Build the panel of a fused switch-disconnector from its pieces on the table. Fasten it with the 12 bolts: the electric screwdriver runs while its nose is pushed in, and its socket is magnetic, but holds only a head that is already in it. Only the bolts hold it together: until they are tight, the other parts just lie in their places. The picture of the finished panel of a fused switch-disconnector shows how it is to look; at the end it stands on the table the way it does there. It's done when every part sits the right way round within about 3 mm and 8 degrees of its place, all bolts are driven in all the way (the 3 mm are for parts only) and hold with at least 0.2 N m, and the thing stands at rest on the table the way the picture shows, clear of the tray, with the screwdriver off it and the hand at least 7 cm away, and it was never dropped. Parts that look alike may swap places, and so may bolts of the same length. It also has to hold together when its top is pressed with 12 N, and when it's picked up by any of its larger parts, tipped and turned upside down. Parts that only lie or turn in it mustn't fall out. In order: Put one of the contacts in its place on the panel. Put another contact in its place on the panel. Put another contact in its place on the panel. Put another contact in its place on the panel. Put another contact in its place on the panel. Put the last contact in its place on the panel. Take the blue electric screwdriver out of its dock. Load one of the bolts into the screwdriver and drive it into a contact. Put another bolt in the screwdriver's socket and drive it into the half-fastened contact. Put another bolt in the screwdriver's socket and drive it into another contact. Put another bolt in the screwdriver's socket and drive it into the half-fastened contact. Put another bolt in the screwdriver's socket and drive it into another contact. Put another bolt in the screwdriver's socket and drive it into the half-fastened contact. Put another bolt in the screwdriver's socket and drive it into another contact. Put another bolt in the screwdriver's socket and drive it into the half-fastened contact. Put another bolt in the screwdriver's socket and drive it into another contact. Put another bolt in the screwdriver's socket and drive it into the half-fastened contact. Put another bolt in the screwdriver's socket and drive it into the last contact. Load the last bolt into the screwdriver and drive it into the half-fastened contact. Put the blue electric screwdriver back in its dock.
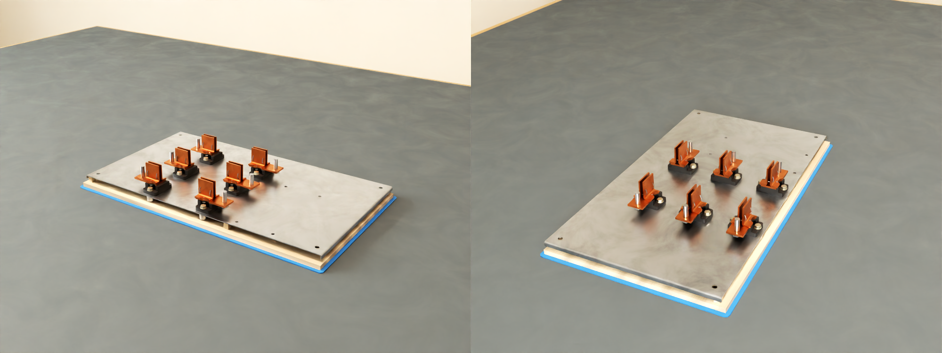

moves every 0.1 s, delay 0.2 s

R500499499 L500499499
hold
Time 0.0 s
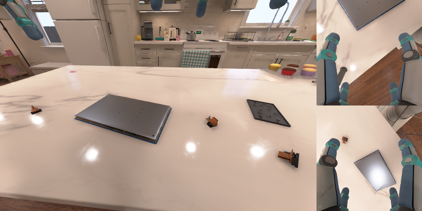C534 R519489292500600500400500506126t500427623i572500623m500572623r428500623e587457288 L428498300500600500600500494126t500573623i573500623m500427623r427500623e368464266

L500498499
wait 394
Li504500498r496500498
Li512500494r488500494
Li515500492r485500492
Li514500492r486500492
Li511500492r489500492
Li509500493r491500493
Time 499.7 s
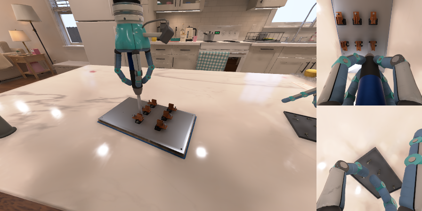C534 R638552323500600500460500408006t500490611i592500612m500509611r404500608e632498250 L485526321501600499533499406023t500519622i518500622m500482621r481500622e415471303

Li460497465m501539465r540497465
Li460497465m501539465r540497465
Li460497465m501539465r540497465
Li460497465m501539465r540497465
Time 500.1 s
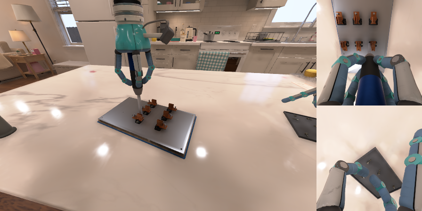C534 R638552323500600500460500408006t500490611i592500612m500509611r404500608e632498250 L485526321501600499533499406023t500519622i518500622m500482621r481500622e415471303

Li460497465m501539465r540497465
Li460497465m501539465r540497465
Li460497465m501539465r540497465
Li460497465m501539465r540497465
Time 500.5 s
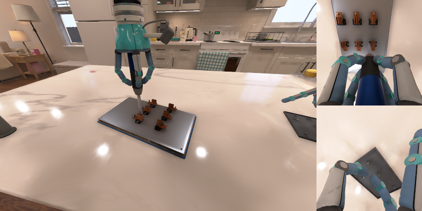C534 R638552323500600500460500408006t500490611i592500612m500509611r404500608e632498250 L485526321501600499533499406023t500519622i518500622m500482621r481500622e415471303

Li460497465m501539465r540497465
Li460497464m501539465r540497464
Li460497464m501539465r540497464
Li460497465m501539465r540497465
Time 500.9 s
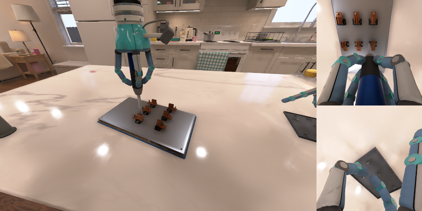C534 R638552323500600500460500408006t500490611i592500612m500509611r404500608e632498250 L485526321501600499533499406023t500519622i518500622m500482621r481500622e415471303

Li460497465m501539465r540497465
Li460497465m501539465r540497465
Li460497464m501539465r540497464
Li460497464m501539465r540497464
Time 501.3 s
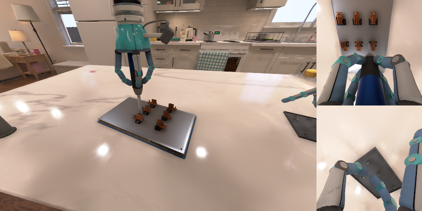C534 R638552323500600500460500408006t500490611i592500612m500509611r404500608e632498250 L485526321501600499533499406023t500519622i518500622m500482621r481500622e415471303

Li460497464m501539465r540497464
Li460497465m501539465r540497465
Li460497465m501539465r540497465
Li460497464m501539465r540497464
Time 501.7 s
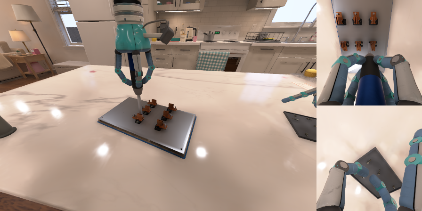C534 R638552323500600500460500408006t500490611i592500612m500509611r404500608e632498250 L485526321501600499533499406023t500519622i518500622m500482621r481500622e415471303

Li460497464m501539465r540497464
Li460497464m501539465r540497464
Li460497464m501539465r540497464
Li460497464m501539465r540497464
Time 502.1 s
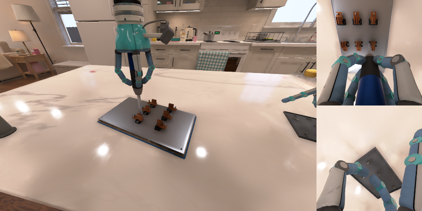C534 R638552323500600500460500408006t500490611i592500612m500509611r404500608e632498250 L485526321501600499533499406023t500519622i518500622m500482621r481500622e415471303

Li460497464m501539465r540497464
Li460497464m501539465r540497464
Li460497464m501539465r540497464
Li460497464m501539465r540497464
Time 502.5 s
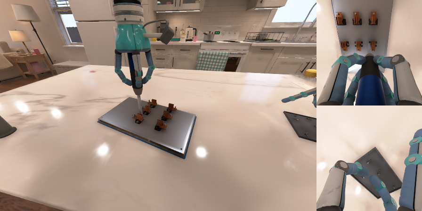C534 R638552323500600500460500408006t500490611i592500612m500509611r404500608e632498250 L485526321501600499533499406023t500519622i518500622m500482621r481500622e415471303

Li460497464m501539465r540497464
Li460497464m501539465r540497464
Li460497464m501539465r540497464
Li460497464m501539465r540497464
